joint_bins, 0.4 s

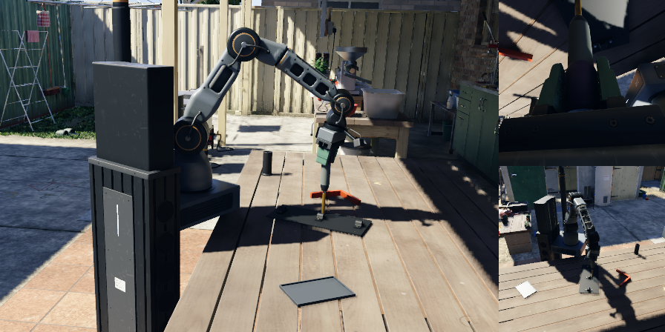R joints 51 23 101 8 67 32, 340 -314 201, 0 21 -98, -100 -4 0, 35. Torso joints 467. Base. Camera -1045 -1083 571, 77 59 -25, 62 -79 3

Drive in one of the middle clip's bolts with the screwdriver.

128 128 129 128 127 128 0 128 128 128 128
